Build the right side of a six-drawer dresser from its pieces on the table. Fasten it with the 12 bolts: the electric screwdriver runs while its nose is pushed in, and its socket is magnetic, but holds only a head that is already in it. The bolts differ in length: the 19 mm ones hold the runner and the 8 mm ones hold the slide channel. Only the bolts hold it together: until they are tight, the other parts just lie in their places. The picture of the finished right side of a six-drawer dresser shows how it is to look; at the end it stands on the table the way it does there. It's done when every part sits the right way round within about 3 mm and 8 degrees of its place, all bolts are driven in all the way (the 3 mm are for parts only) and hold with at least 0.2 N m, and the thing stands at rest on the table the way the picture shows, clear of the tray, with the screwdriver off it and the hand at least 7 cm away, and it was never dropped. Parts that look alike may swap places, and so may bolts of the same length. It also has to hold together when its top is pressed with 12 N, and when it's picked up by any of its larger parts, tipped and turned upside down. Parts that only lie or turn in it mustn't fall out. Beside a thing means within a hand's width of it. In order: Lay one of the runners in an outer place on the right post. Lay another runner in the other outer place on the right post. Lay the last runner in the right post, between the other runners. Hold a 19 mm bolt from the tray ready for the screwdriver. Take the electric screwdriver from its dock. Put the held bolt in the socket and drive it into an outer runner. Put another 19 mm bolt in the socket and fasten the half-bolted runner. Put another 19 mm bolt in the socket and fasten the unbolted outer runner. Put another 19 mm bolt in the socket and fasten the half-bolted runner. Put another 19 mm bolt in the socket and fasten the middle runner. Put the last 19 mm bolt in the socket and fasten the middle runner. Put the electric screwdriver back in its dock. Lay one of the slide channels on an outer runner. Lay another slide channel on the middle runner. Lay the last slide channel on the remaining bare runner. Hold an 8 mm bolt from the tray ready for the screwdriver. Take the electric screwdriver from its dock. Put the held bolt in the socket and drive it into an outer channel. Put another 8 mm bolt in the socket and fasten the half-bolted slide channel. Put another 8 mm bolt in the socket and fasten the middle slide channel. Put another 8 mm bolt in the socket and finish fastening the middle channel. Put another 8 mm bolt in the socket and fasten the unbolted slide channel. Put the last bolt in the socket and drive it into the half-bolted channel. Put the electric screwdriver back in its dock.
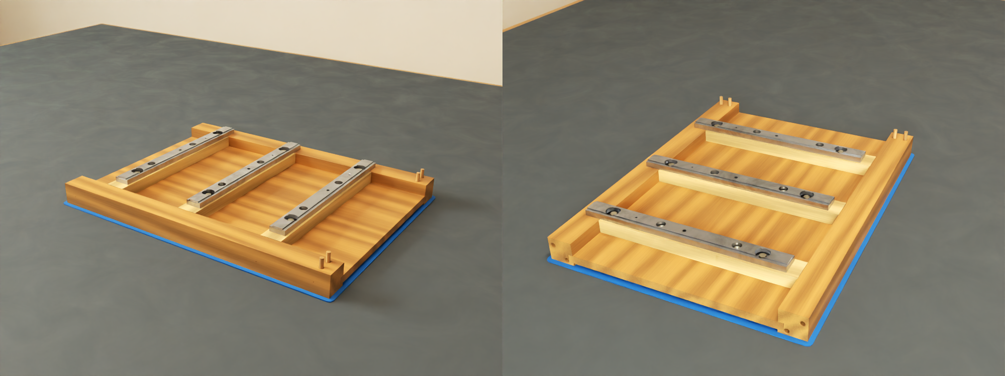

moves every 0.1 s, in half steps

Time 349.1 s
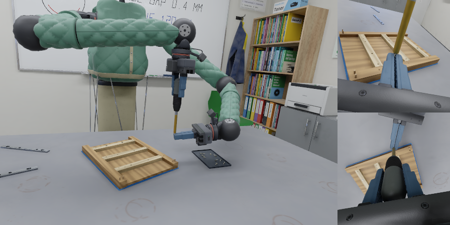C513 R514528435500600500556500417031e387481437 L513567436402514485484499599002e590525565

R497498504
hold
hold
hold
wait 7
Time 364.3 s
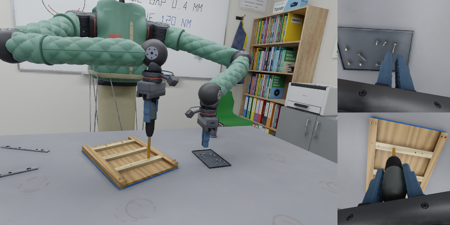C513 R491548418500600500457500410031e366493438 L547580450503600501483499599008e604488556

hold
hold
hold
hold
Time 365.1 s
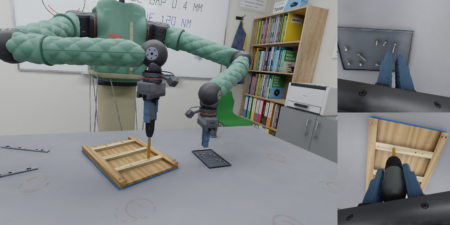C513 R491549418500600501457500410031e366493438 L547580450503600501483499599008e604488556

R496506502
hold
R497506504
hold
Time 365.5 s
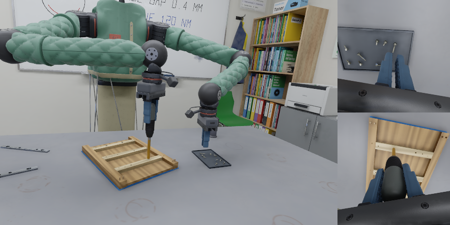C513 R491549418500600500457500410031e366494438 L547580450503600501483499599008e604488556

R496506502
R496506502
hold
R497506504
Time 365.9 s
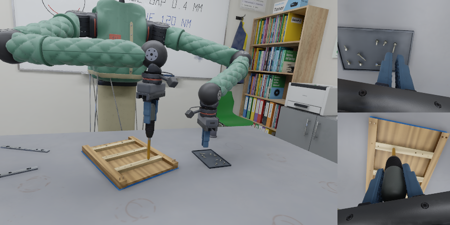C513 R491549418500600501457500410031e365494438 L547580450503600501483499599008e604488556

hold
R496508502
hold
hold
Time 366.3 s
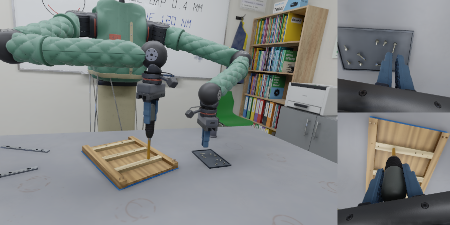C513 R491549418500600501457501410031e365494439 L547580451503600501483499599008e604488556

hold
hold
hold
hold
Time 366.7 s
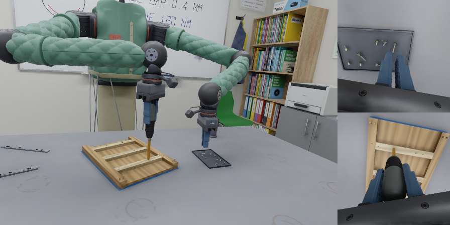C513 R491549418500600501457501410031e365494439 L547581450503600501483499599008e604488556

R497508504
hold
hold
hold
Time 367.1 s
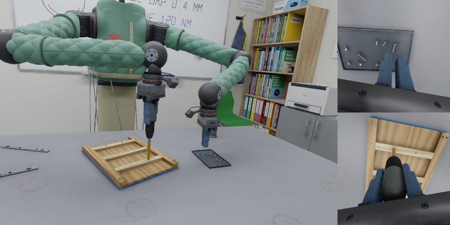C513 R491550418500600500457500410031e366494439 L547580450503600501483499599008e604488556

hold
hold
hold
R496508502
